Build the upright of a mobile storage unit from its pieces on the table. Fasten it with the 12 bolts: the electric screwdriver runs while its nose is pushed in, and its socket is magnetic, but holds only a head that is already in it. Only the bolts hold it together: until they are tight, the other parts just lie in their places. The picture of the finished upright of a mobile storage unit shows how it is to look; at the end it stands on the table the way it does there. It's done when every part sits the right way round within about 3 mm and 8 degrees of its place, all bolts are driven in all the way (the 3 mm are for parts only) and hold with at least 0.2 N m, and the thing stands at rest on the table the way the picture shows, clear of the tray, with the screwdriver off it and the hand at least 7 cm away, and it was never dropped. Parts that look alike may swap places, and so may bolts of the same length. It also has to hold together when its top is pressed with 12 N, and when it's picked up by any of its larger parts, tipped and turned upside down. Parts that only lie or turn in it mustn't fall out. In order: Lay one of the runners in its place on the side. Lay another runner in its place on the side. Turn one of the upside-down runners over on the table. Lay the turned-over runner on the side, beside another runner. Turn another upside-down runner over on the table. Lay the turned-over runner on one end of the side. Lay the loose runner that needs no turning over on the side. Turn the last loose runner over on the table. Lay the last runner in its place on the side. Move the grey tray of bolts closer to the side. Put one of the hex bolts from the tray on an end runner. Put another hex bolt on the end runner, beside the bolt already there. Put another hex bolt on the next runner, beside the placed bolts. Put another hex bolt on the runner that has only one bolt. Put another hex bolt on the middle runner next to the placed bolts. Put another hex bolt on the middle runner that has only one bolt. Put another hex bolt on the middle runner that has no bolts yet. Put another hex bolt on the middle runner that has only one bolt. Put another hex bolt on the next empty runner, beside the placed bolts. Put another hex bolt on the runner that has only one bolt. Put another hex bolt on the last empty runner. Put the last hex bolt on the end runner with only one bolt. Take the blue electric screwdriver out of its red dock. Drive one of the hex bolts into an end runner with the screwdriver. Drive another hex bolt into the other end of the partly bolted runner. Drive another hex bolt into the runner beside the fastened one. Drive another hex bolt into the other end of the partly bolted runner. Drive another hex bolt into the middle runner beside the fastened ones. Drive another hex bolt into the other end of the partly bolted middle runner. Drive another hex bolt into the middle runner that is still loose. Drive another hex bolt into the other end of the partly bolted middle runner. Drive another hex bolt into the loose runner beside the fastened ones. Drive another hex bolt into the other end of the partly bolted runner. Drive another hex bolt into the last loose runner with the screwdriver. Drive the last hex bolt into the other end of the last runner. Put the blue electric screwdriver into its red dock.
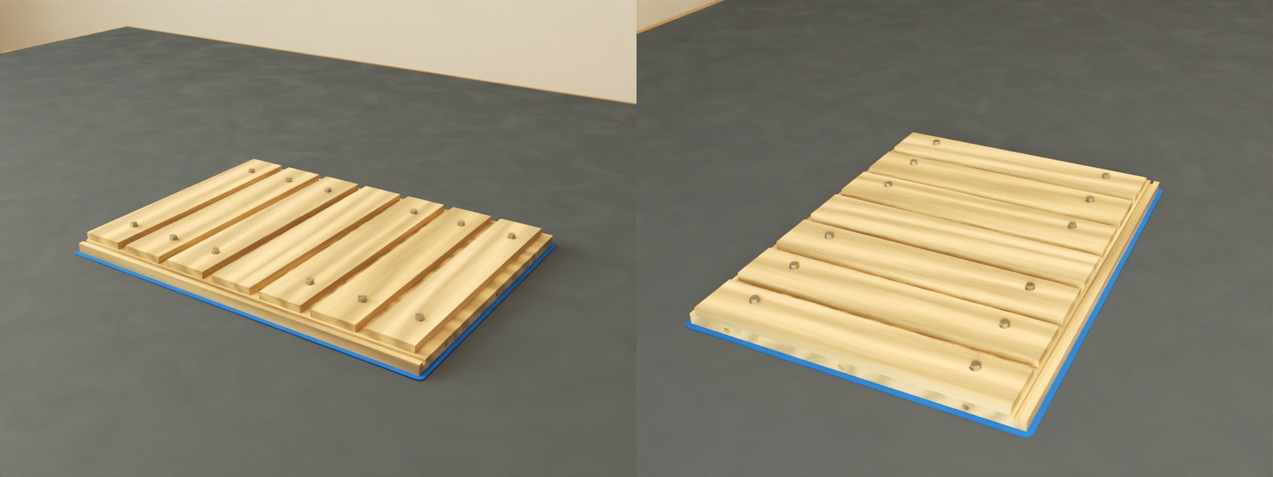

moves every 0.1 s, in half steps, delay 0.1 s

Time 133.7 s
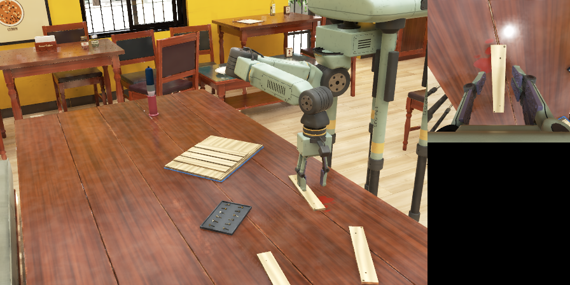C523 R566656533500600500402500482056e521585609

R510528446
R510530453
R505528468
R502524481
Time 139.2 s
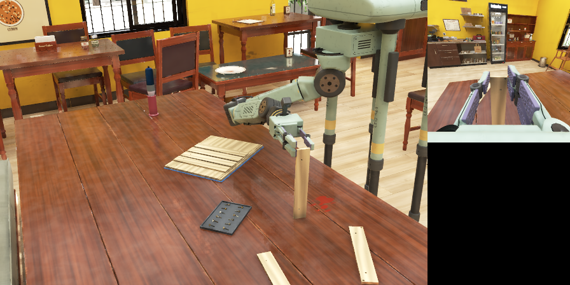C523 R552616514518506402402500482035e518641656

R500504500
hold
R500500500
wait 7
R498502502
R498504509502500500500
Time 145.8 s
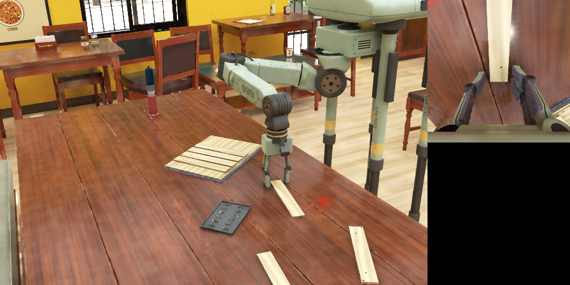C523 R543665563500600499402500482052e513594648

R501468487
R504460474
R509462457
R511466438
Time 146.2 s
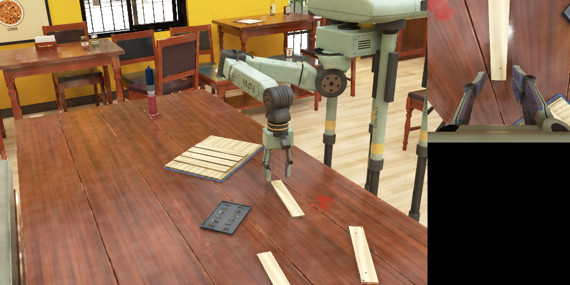C523 R544657558500600499402500482052e513591643

R514476419
R514484409
R517490410
R517494420
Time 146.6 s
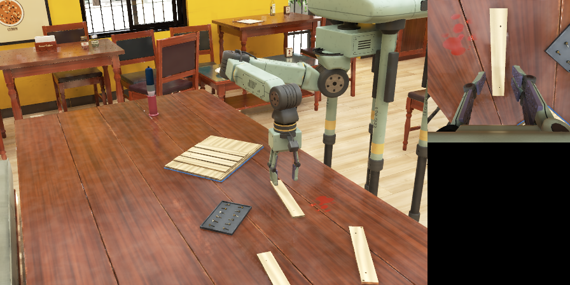C523 R547653539500600500402500482052e516589624

R514498435
R510502453
R504506474
R500508490
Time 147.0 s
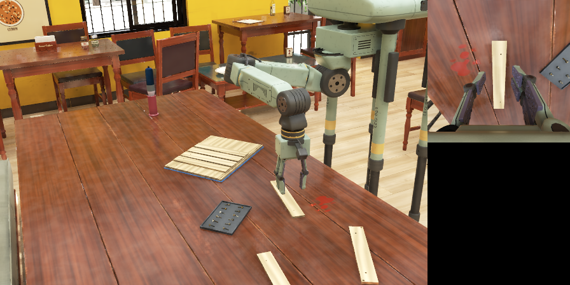C523 R550653528500600500402500482052e519590613

hold
R500502500
hold
hold
hold
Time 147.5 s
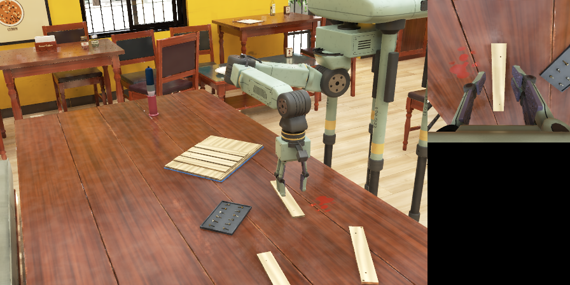C523 R549654528500600499402500482052e519590613

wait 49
R500502500
R499506504
R497514513500500500494
R495522522
R494530528
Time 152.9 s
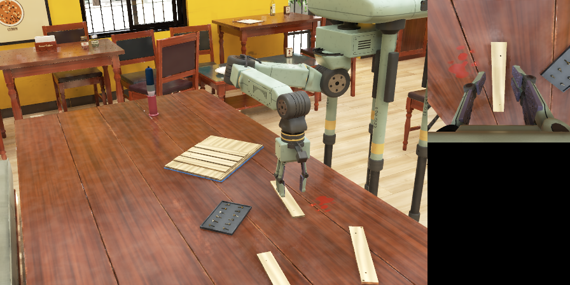C523 R549656530500600499402500482048e517591616

R494534530
R494534528
R496528519
R499524513
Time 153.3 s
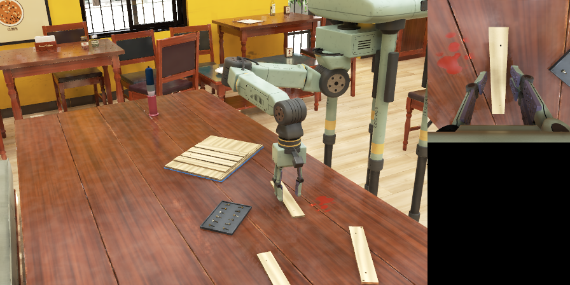C523 R548663536500600499402500482046e515594621

R501516506
R500510502e498512498
R500506500
hold
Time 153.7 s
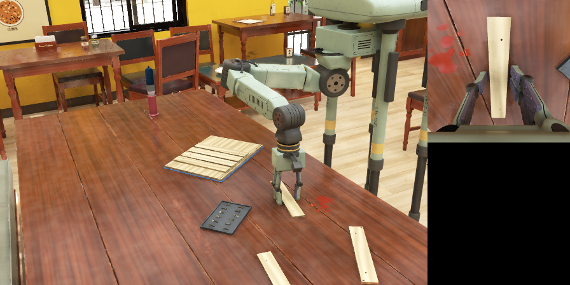C523 R548666537500600499402500482046e515596621

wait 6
R500500500
R500498500500500500490
R500498500500500500481
hold
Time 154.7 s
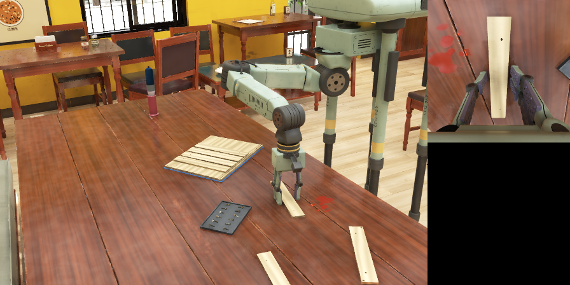C523 R548666537500600500402500482044e515596621

hold
hold
hold
hold
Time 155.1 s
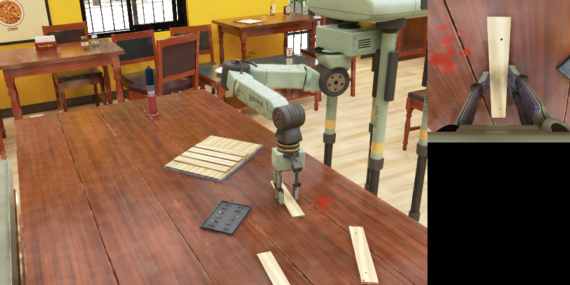C523 R548666537500600500402500482035e515596621

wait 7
R500498500
R500490498
R498478500500502500500
R495468503500504500500
R488462509500510500500
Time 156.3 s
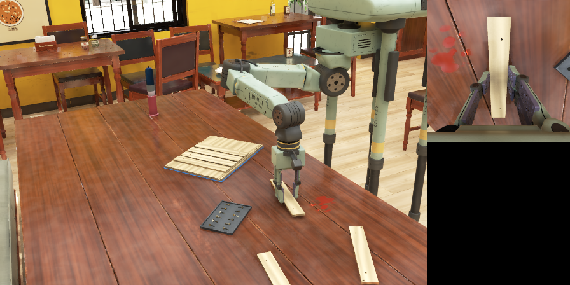C523 R548663537500600499401500483035e515594622

R471464517500522502500
R454470525500534502500
R436482535500546502500
R426490544500554502500
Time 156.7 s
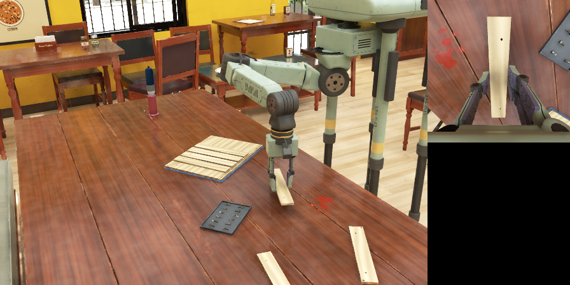C523 R540656541499600499400499503035e514589630

R424496544503556503500
R422496544503558503500
R420496545503558503500
R418498547501560504500
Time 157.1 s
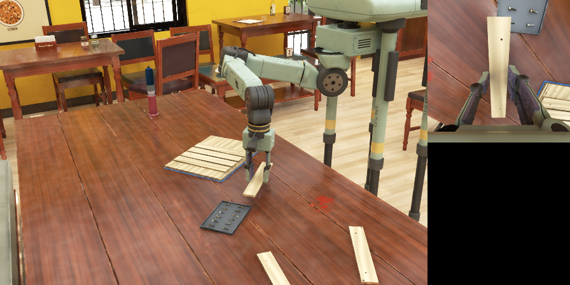C523 R523655551497600501411497546035e514587641

R422500544503558503500
R418500545503560503500
R420500545503558503500
R418500547502560502500
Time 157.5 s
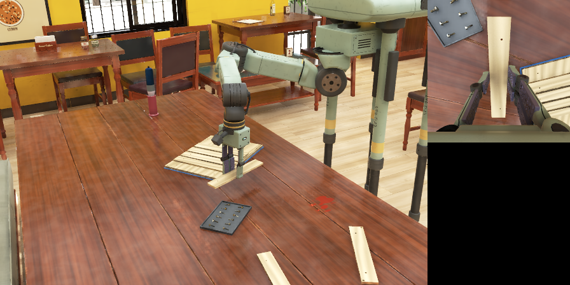C523 R505654561497600504440494580035e515585649

R422498544502558502500
R418498545505560503500
R421498542504558501500
R423500540502558502500
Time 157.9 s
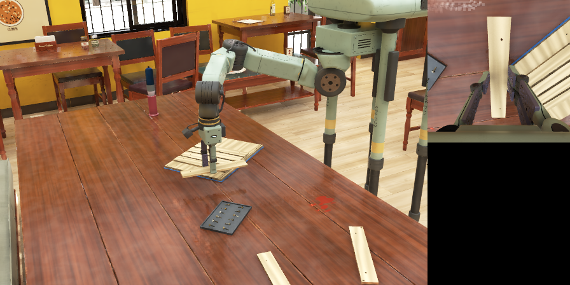C523 R487654571499600508482492598035e515585652

R425498542502558502500
R424498544504558501500
R423500542504556501500
R429502539504550501500
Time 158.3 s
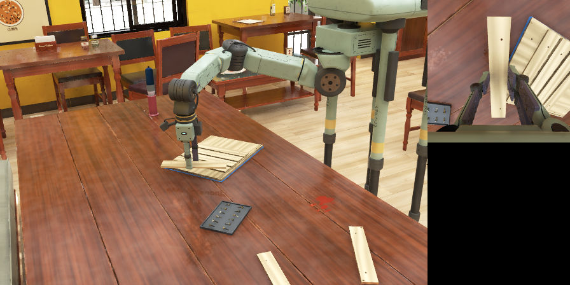C523 R470654580503599510525490596035e514586651

R444504531502540502500
R462508523500530502500
R480510513500516500500
R491508506500506500500
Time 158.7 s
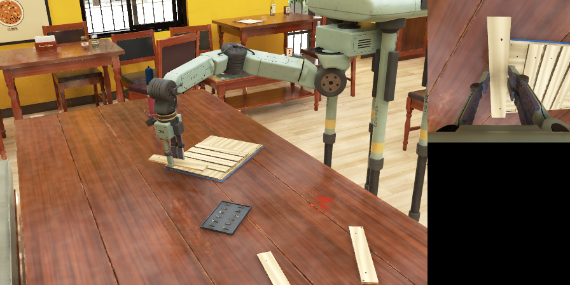C523 R459655587506599510551489585035e514588650

hold
hold
hold
hold
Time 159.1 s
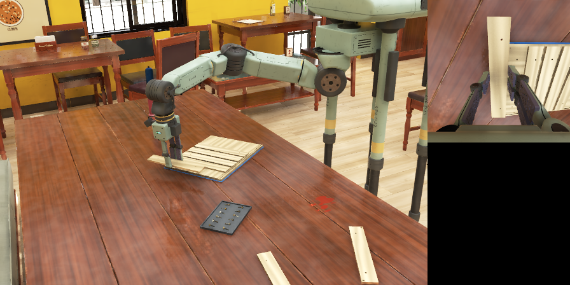C523 R459656587506599510552489585035e514589650

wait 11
R506504501
R513506503
R522506507
R531508509
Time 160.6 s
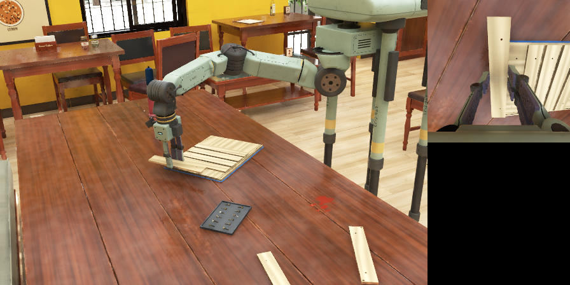C523 R461657588506599510552489585035e514588652

R539510510502500500500
R541510511
R539512510
R532514507
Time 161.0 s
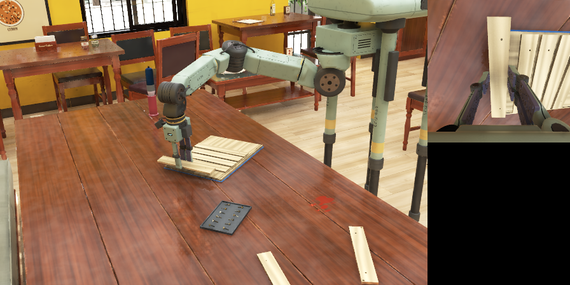C523 R469659590505599511552488585035e515586659

R522514505
R513514503
R507510503500500498500
R502506502
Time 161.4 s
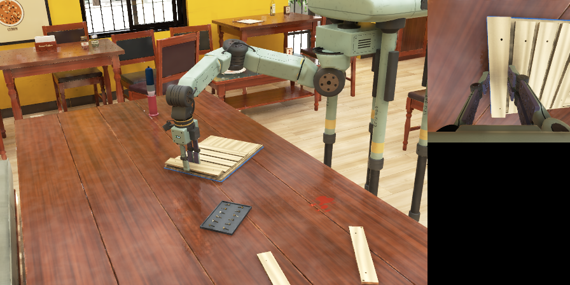C523 R474662591506599511552488585035e516587661

hold
hold
R500500500
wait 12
R500502500
R500504500
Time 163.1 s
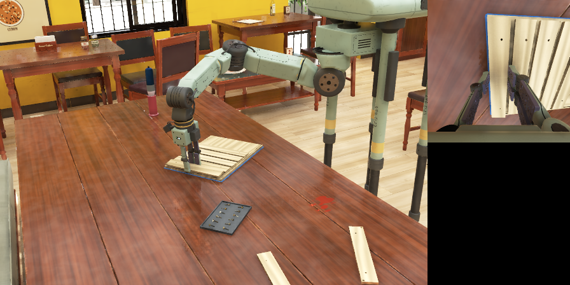C523 R474663591506599510552488585035e516587661

R500504500
R500504500
hold
R500500500
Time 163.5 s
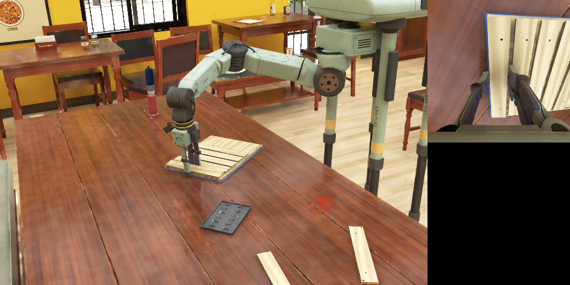C523 R474663591506599510552488585035e516587661

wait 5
R500500500500500500515
R500500500500500500506
hold
hold
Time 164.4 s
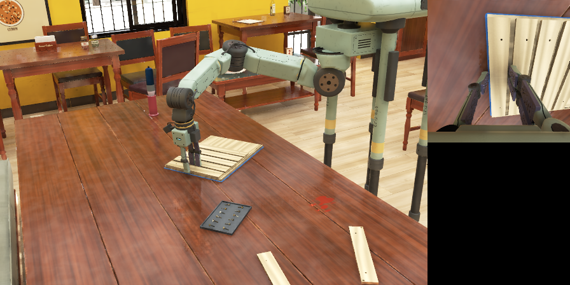C523 R474663591506599511552488585041e516587661

hold
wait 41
R500494500
R500488502
R500478502
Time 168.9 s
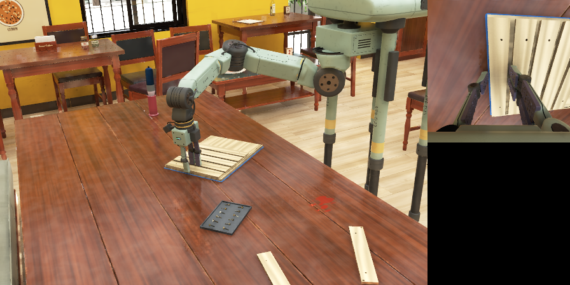C523 R474662591506599510552488585041e516587661

R500470502
R500464500
R502466500
R502474500
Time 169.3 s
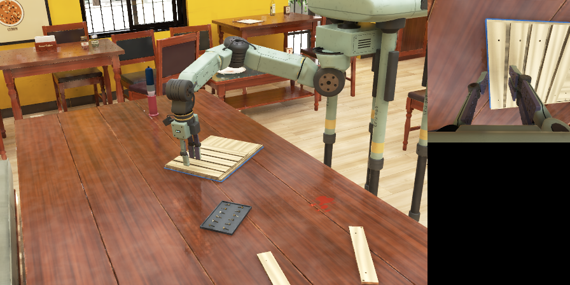C523 R474655591506599510552488585041e517583662

R500484500
R500492498
hold
R500500500
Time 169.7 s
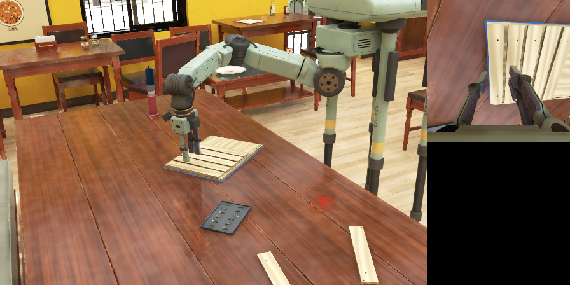C523 R474653591506599510552488585041e517582661

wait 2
B500501500
B500504500
B500508500
B500512500
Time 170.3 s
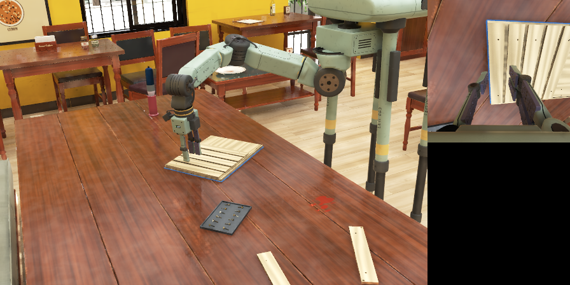C523 R475653590506599510552488585041e518582660

B500516500
B500520500
B500524500
B500527500
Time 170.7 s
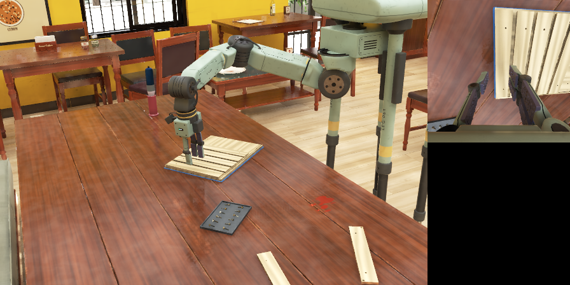C523 R478653582506599510552488585041e521582652

B500531500
B500534500
B500537500
B500538500
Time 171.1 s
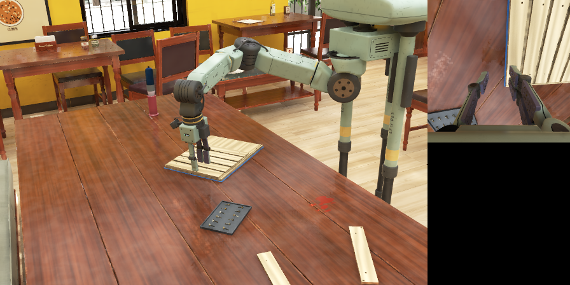C523 R484653569506599510552488585041e527582639

B500540500
B500541500
B500542500
B500543500
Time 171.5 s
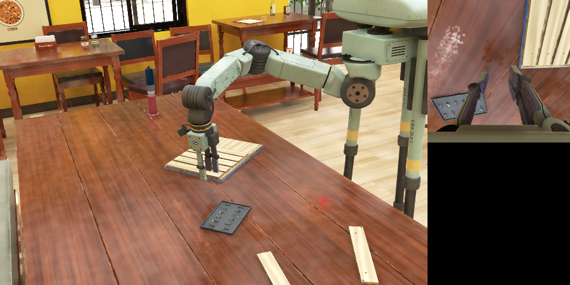C523 R491653552506599510552488585041e534582622

B501544501
B501544501
B500543500
B500543500
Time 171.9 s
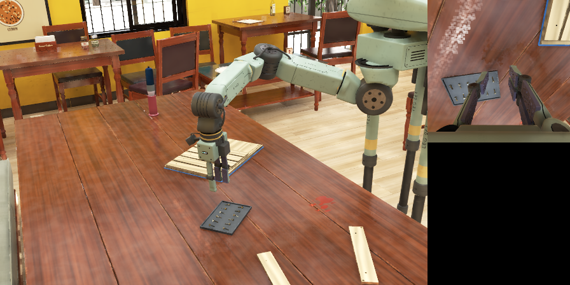C523 R498653534506599511552488585041e541582604

B500541500
B500539500
B500538500
B500534500
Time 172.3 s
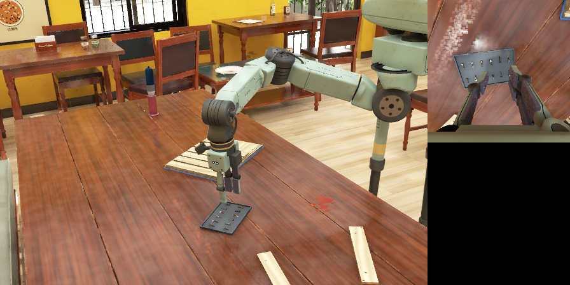C523 R505653518506599511552488585041e548582588

B500532500
B500529500
B500526500
B500523500
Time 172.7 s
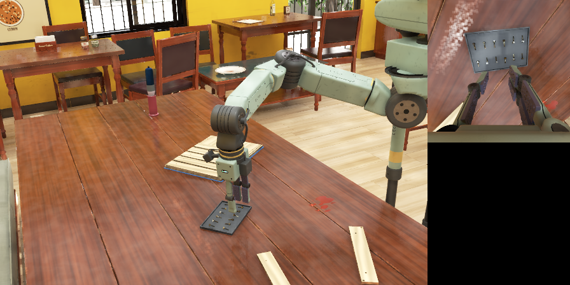C523 R511653506506599511552488585041e554582576

B500519500
B500515500
B500511500
B500507500
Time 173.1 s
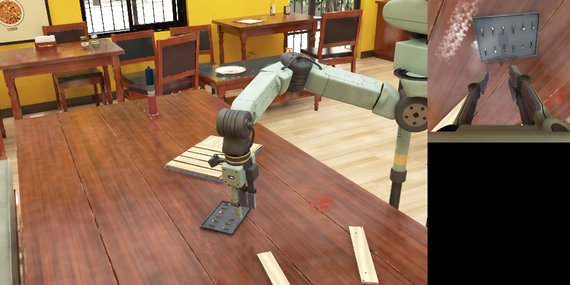C523 R513653500506599511552488585041e556582570

hold
hold
hold
hold
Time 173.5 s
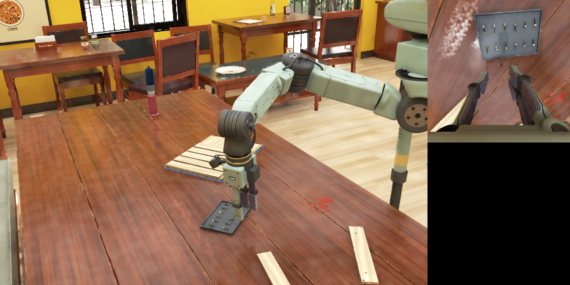C523 R513653499506599511552488585041e557582569

hold
hold
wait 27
R502500498500502500500
R505500487498508500500
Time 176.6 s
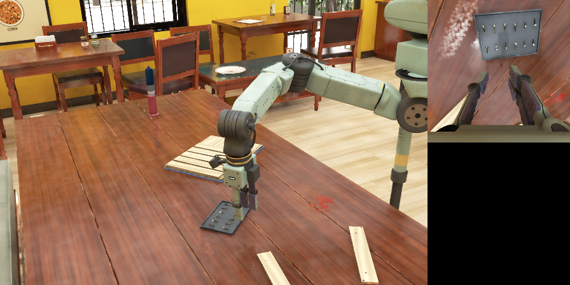C523 R514653499506599510552488584041e557582569

R510500471498516502511
R518498451497530503500
R525496431495542505500
R531494413495550507500
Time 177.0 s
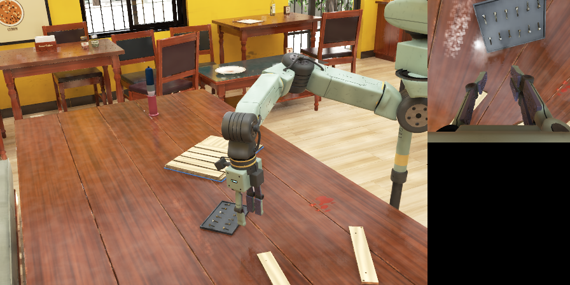C523 R517652489506600507569491572052e556581564

R533494402494556508500
R532498405494556508500
R530504415495550507500
R525506429497542505500
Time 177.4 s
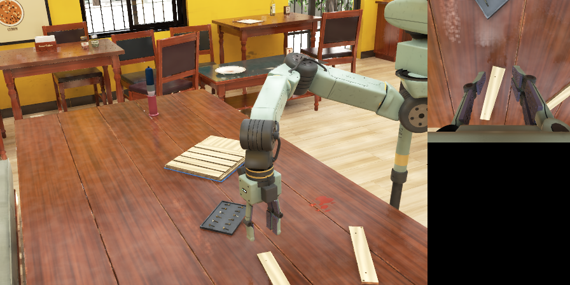C523 R524652468502600501592498539052e556579551

R517506449497530505500
R508508473498516502500
R504508489498508502500
R499506496
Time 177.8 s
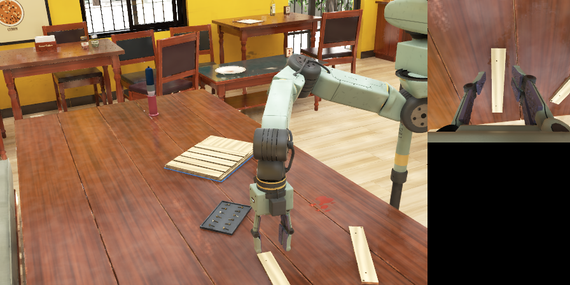C523 R527654461500600500597500524052e556579546

hold
hold
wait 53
R502502498
R503506493
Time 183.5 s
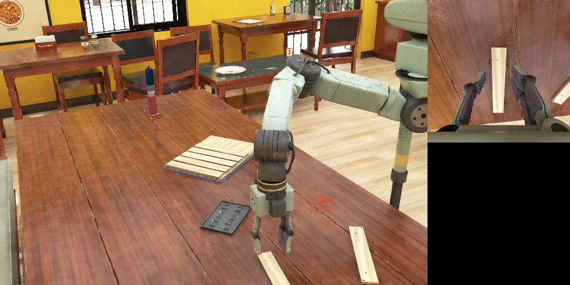C523 R527654461499600500597501524052e556579546

R504514483500500500494
R508524473
R510532465
R508536463
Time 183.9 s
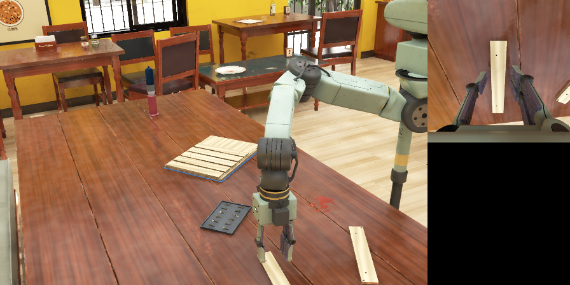C523 R528659455500600500597500524046e555582540

R507534468
R503530479
R503522487
R501514496
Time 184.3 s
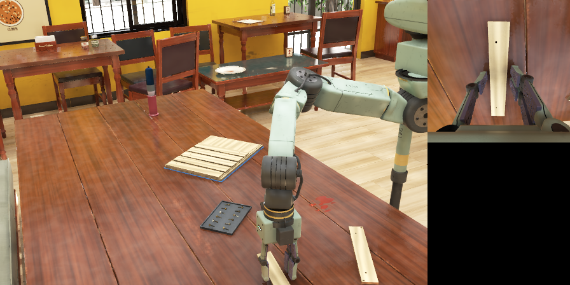C523 R529665450500600500597500524046e555586535

R500510498
R500506500
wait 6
R500502500
R500498500500500500481
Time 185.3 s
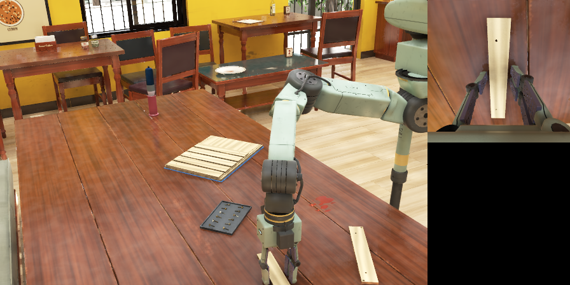C523 R529666450500600500597500524046e555587535

hold
hold
hold
hold
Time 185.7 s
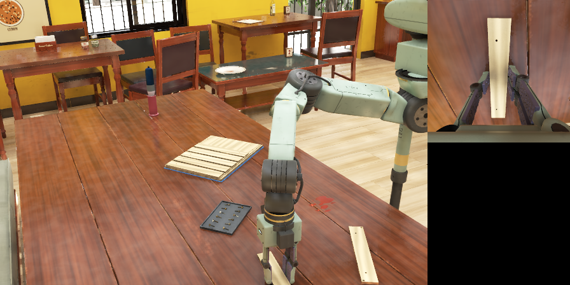C523 R529666450500600500597500524035e555587535

hold
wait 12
R500496500
R500486502
R501474504
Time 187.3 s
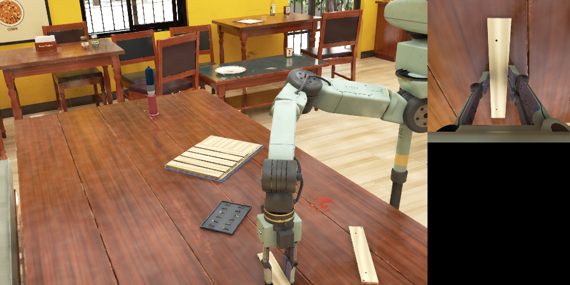C523 R529665450500600500597500524035e555586535

R500464508500496500500
R499460523500486500500
R498462544500474498500
R496472564500462498500
